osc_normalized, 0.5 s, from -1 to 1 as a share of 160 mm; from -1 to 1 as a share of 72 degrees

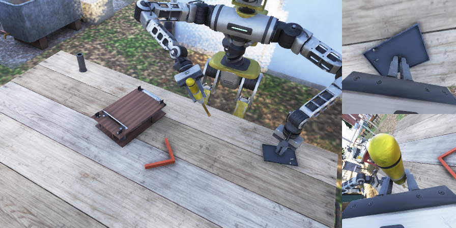R 501 -30 256, 49 71 -51, 51 -70 -50, 33. L 392 363 17, 0 0 -100, -39 -92 0, 8. Base. Camera 1273 182 921, -66 -28 -70, -44 90 6

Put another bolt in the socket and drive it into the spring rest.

[0.000, 0.000, 0.000, 0.000, 0.000, 0.000, 0.57, -0.012, 0.008, 0.050, 0.000, 0.000, 0.000, 0.84, 0.000, 0.000, 0.000]
